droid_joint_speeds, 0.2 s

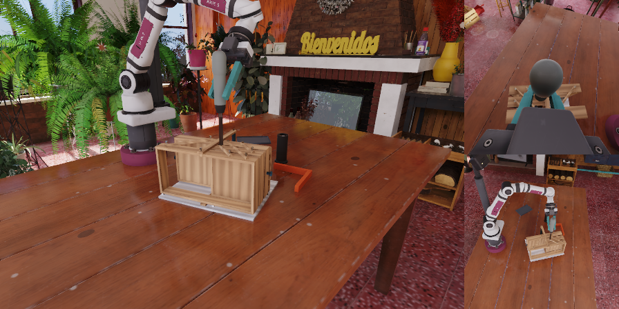R joints -20 26 84 -69 93 79, 445 0 292, 17 -62 -77, -97 -26 0, 29. Camera 954 -446 395, -67 65 -36, 69 72 -1

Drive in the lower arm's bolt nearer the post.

[0.00, 0.00, -0.02, -0.01, 0.02, -0.02, 1.00]
